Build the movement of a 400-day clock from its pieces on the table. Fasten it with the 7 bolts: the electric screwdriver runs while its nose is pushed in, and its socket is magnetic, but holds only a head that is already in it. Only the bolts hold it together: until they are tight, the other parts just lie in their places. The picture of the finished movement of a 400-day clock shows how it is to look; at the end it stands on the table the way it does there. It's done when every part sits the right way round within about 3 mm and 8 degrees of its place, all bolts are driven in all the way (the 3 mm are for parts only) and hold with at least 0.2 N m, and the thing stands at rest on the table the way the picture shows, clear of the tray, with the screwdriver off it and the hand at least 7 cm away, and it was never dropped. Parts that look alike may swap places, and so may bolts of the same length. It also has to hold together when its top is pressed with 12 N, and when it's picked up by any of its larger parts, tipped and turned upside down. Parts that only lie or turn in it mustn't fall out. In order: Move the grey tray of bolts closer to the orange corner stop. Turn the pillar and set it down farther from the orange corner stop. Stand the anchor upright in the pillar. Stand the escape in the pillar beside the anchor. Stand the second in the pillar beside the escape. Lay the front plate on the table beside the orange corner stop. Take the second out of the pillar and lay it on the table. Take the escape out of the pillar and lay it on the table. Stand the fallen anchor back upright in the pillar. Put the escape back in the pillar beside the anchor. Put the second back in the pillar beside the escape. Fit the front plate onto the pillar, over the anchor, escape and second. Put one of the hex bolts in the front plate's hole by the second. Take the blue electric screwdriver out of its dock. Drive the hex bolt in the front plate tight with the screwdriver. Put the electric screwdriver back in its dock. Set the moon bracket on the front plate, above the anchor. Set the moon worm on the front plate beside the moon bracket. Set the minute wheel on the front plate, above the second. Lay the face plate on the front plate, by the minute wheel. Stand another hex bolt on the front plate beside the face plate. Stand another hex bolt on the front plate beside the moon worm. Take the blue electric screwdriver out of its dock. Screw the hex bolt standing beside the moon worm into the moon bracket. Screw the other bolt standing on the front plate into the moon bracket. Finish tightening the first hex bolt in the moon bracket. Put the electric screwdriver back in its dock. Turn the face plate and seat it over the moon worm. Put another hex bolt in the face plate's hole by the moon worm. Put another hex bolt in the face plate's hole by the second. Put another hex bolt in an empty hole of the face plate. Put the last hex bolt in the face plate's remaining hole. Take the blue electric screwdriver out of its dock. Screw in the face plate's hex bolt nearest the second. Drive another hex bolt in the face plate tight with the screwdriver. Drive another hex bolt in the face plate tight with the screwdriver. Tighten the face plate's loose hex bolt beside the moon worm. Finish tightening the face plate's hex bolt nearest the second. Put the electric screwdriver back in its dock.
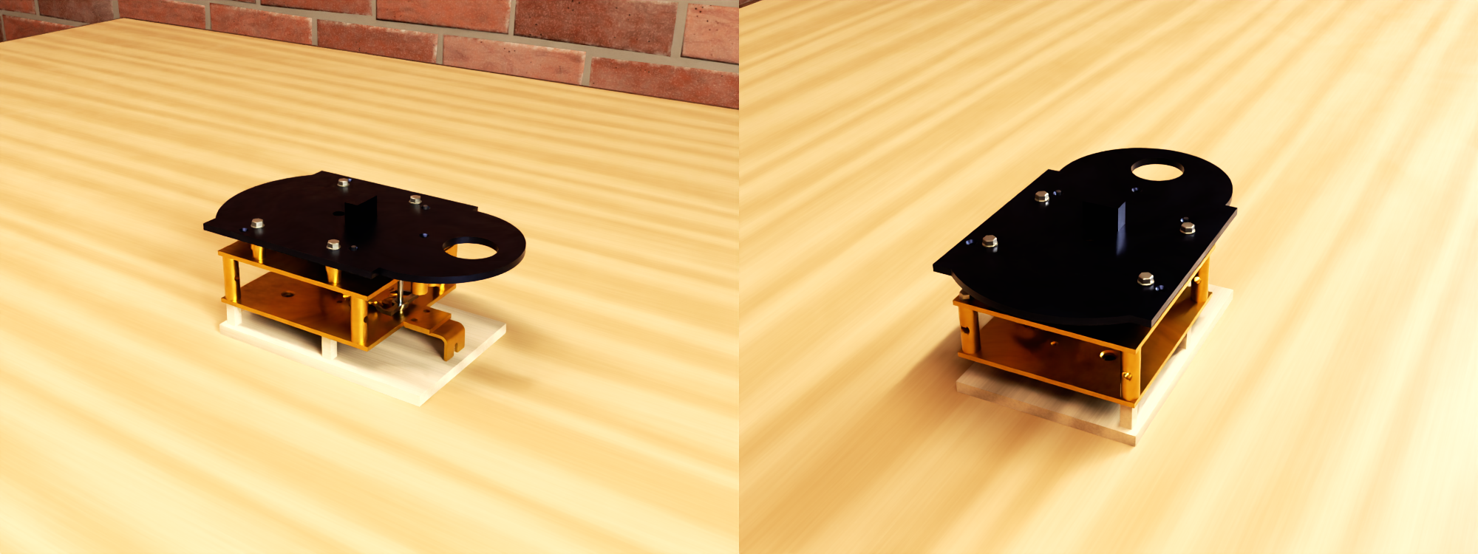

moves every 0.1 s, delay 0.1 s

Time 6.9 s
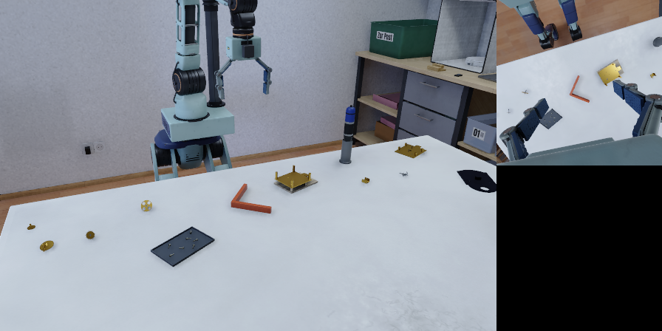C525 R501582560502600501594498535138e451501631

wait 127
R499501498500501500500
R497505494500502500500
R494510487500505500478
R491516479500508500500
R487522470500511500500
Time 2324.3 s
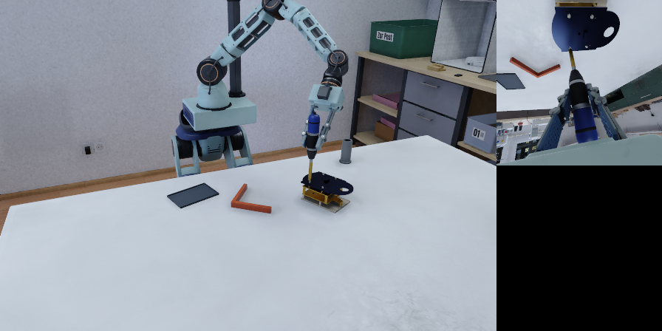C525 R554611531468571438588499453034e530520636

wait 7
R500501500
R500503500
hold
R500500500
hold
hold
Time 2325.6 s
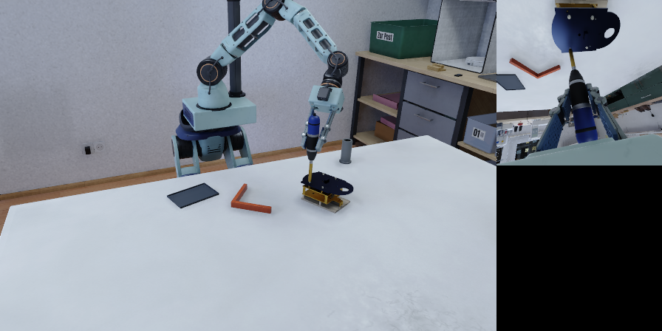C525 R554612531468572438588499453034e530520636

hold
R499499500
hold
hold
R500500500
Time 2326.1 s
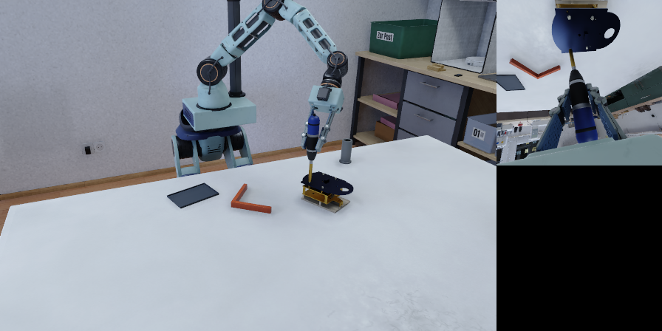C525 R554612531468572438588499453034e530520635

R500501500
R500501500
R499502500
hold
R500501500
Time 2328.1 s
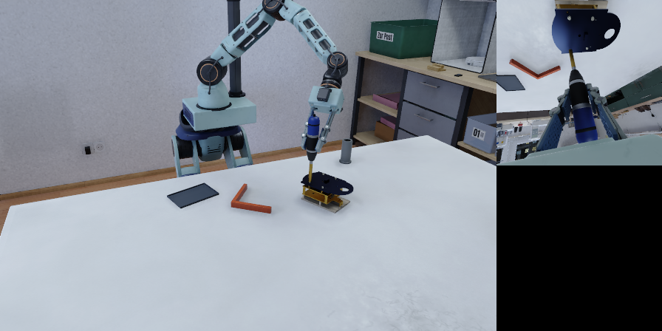C525 R554613531468572438588499453034e531521636

R499503499
R500503500
R500504499
hold
hold
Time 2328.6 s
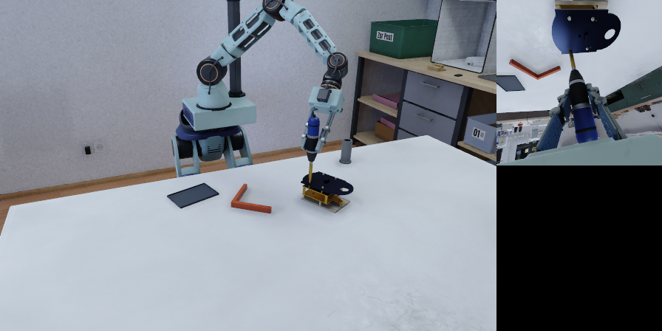C525 R554613531468572438588499453034e531521635

hold
hold
R499504500
hold
hold
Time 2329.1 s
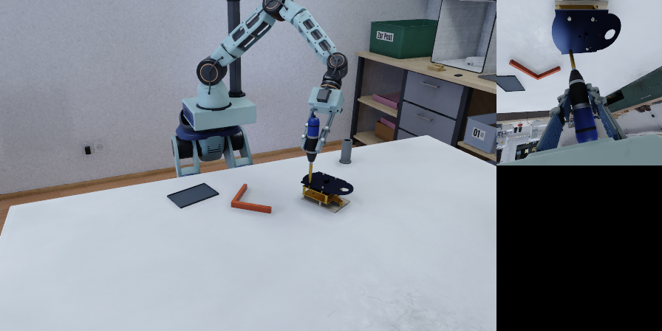C525 R554613531468572438588498453034e531521635

R500503499
hold
Re505504504
hold
hold
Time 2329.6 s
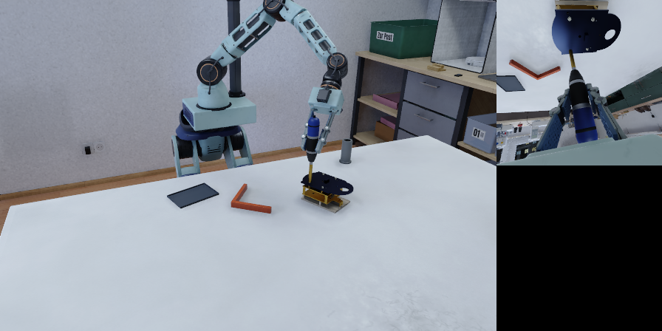C525 R554613531468572438588499453034e531521636

hold
R499505499
hold
R500505500
R500505500
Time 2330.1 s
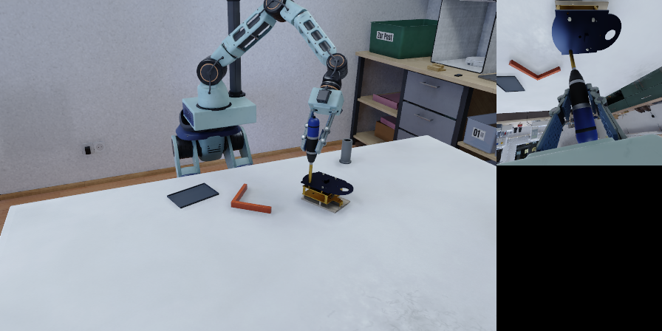C525 R554614531468572438588499453034e532522636

R500506500
hold
R499506499
hold
hold
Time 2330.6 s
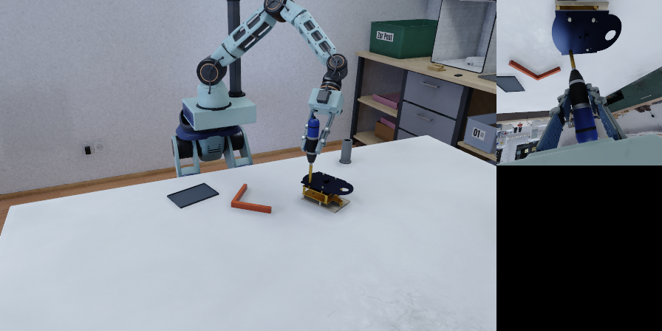C525 R554614531468572438588499453034e532522636

R500506499
hold
R500507499
hold
hold
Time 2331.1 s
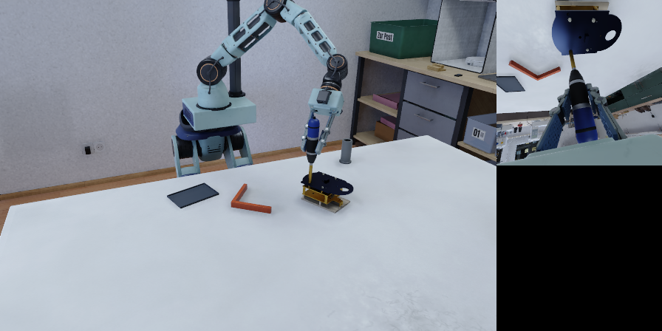C525 R554614531468572438588499453034e532522636

hold
hold
hold
hold
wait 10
Re507507506
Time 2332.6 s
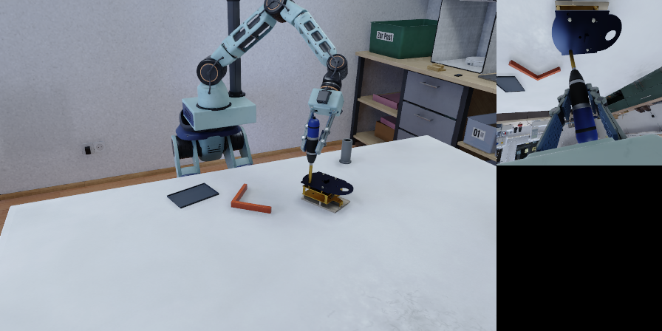C525 R554614531468572438588499453034e532522636

hold
R500503500
R499498499
R499495499
R499495499
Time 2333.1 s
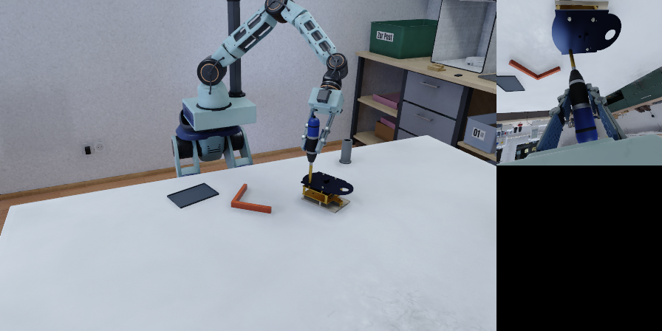C525 R554613531468572438588499453034e533522638

R499492500
R499488500
R500489500
R502493501
R501496501
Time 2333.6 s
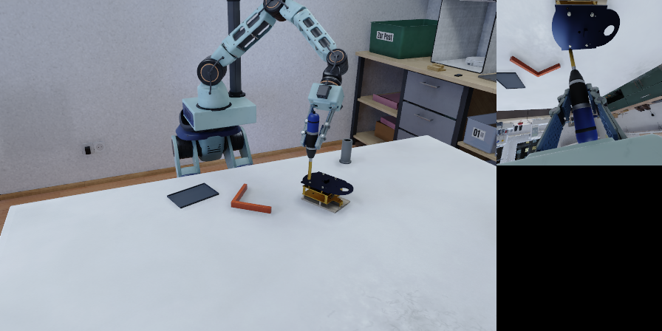C525 R553610531468571438588499453034e531521638

hold
R500498500
hold
hold
R501499501
R505499502
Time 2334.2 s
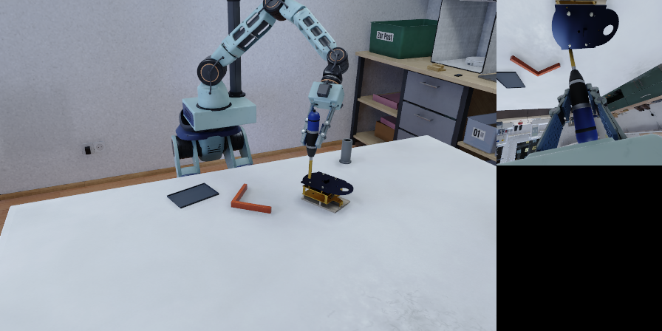C525 R553609531468571438588499453034e531521638

R510499503
R518498505
R524497507
R531497509
R532497509
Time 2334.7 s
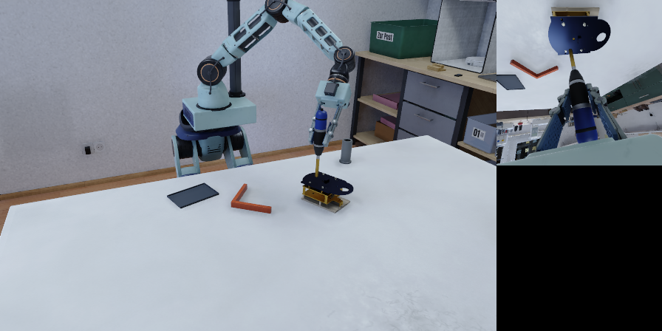C525 R561608533468572438588499453034e533523638

R528498508
R523499506
R515500504
R509500502
hold
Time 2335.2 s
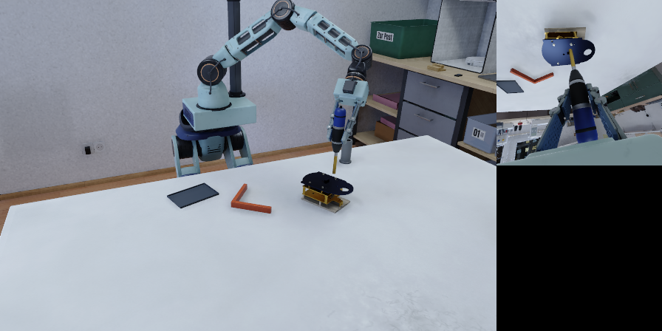C525 R574608536468571438588499453034e538529638

hold
hold
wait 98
R500500500
R501501500
R501503500
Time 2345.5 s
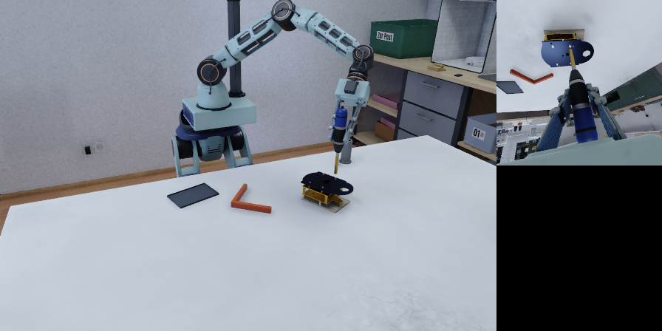C525 R575608536468571438588499453034e539530638

R501505500
R500505500
R500503500
R500501500
hold
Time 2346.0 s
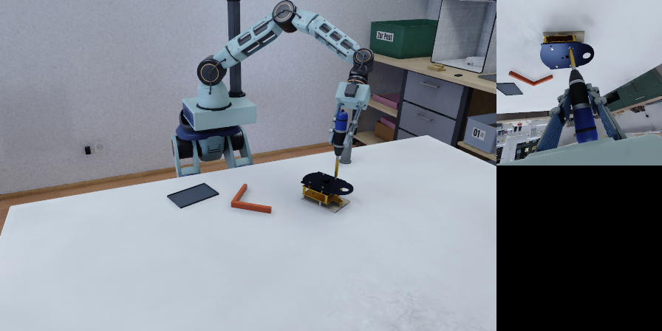C525 R575611536468571438588499453034e540531637

hold
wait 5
R499499501
R498499501499500499500
R498499501499500498500
hold
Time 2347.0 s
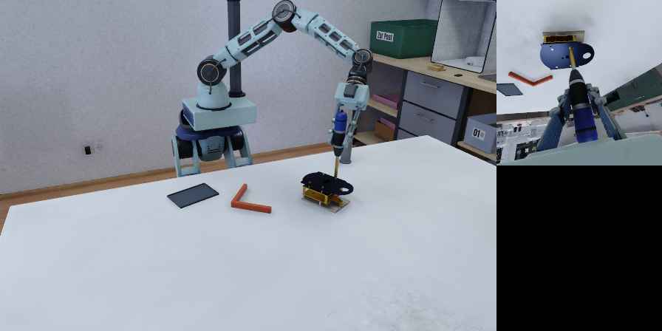C525 R575611536469571437588498453034e539531638

hold
R500498501
hold
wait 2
R500499501499500500500
hold
